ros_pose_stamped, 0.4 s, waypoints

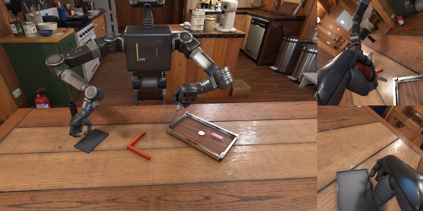R 494 -335 36, 21 9 -97, 42 -91 0, 5, tips 18 33 106, 18 61 107, 6 43 74, -10 40 66, -21 39 60. L 464 149 194, -2 -33 -94, 37 88 -31, 26, tips 15 -26 124, 24 -66 126, 6 -68 125, -10 -43 56, -22 -42 51. Base. Camera 1194 1 658, -84 5 -54, 5 100 0
right_pose: {position: {x: 0.4944, y: -0.3346, z: 0.0355}, orientation: {x: -0.970, y: -0.213, z: -0.113, w: 0.024}}
right_gripper: {position: 0.0048}
right_thumb: {thumb_x: 0.0177, thumb_y: 0.0326, thumb_z: 0.1063}
right_index: {index_x: 0.0183, index_y: 0.0613, index_z: 0.1074}
right_middle: {middle_x: 0.0061, middle_y: 0.0435, middle_z: 0.0743}
right_ring: {ring_x: -0.0101, ring_y: 0.0399, ring_z: 0.0658}
right_little: {little_x: -0.0209, little_y: 0.0393, little_z: 0.0597}
left_pose: {position: {x: 0.4644, y: 0.1488, z: 0.1942}, orientation: {x: 0.186, y: 0.968, z: -0.165, w: 0.022}}
left_gripper: {position: 0.0263}
left_thumb: {thumb_x: 0.0154, thumb_y: -0.0257, thumb_z: 0.1241}
left_index: {index_x: 0.0243, index_y: -0.0660, index_z: 0.1255}
left_middle: {middle_x: 0.0058, middle_y: -0.0682, middle_z: 0.1247}
left_ring: {ring_x: -0.0099, ring_y: -0.0431, ring_z: 0.0559}
left_little: {little_x: -0.0220, little_y: -0.0416, little_z: 0.0508}
base: {forward: 0.0000, left: 0.0000, turn_left: 0.000}

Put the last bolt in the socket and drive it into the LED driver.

right_pose: {position: {x: 0.5011, y: -0.3299, z: 0.0155}, orientation: {x: -0.961, y: -0.250, z: -0.112, w: 0.028}}
right_gripper: {position: 0.0047}
right_thumb: {thumb_x: 0.0176, thumb_y: 0.0324, thumb_z: 0.1064}
right_index: {index_x: 0.0183, index_y: 0.0605, index_z: 0.1075}
right_middle: {middle_x: 0.0061, middle_y: 0.0435, middle_z: 0.0740}
right_ring: {ring_x: -0.0102, ring_y: 0.0398, ring_z: 0.0657}
right_little: {little_x: -0.0206, little_y: 0.0392, little_z: 0.0597}
left_pose: {position: {x: 0.4643, y: 0.1487, z: 0.1953}, orientation: {x: 0.186, y: 0.968, z: -0.166, w: 0.023}}
left_gripper: {position: 0.0113}
left_thumb: {thumb_x: 0.0166, thumb_y: -0.0577, thumb_z: 0.1121}
left_index: {index_x: 0.0224, index_y: -0.0542, index_z: 0.1223}
left_middle: {middle_x: 0.0060, middle_y: -0.0567, middle_z: 0.1201}
left_ring: {ring_x: -0.0099, ring_y: -0.0432, ring_z: 0.0563}
left_little: {little_x: -0.0216, little_y: -0.0415, little_z: 0.0513}
base: {forward: -0.0001, left: 0.0000, turn_left: 0.000}
